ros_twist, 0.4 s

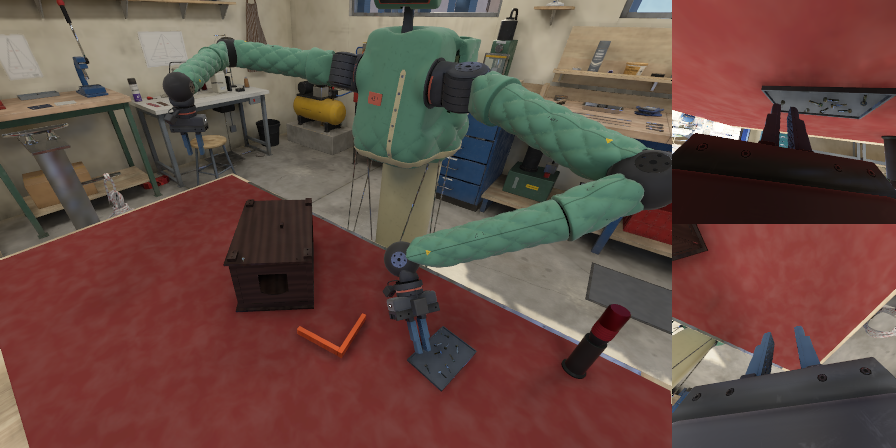R 675 -435 1042, 0 1 -100, 71 -71 -1, 30. L 679 484 797, 39 59 -71, -84 54 0, 11. Base. Camera 1141 603 1434, -63 -53 -56, -65 76 1

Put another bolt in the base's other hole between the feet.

right_twist: {linear: {x: 0.000, y: 0.000, z: 0.000}, angular: {x: 0.00, y: 0.00, z: 0.00}}
right_gripper: {position: 0.030}
left_twist: {linear: {x: 0.034, y: 0.049, z: -0.034}, angular: {x: 0.00, y: 0.00, z: 0.01}}
left_gripper: {position: 0.011}
cmd_vel: {linear: {x: 0.000, y: 0.000}, angular: {z: 0.000}}
